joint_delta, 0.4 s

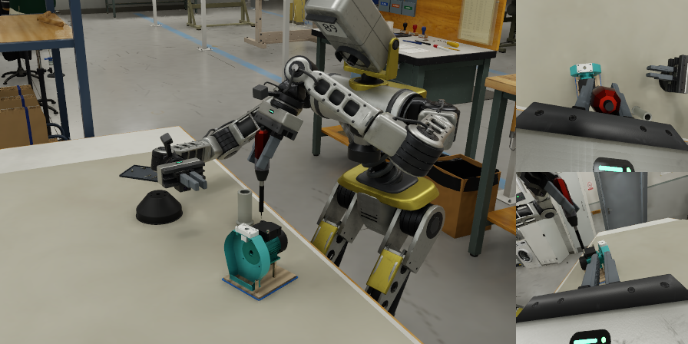R joints 40 37 -33 81 135 -61 100, 528 -107 173, 17 99 3, 99 -17 0, 10. L joints 94 26 -66 103 73 -100 56, 490 59 274, 48 -13 -87, -26 -97 0, 30. Torso joints 311. Base. Camera 1278 920 724, -62 -68 -38, -74 67 1

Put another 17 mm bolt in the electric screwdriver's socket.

R500500500501500500500500 L497503500505498501501470 B500500500
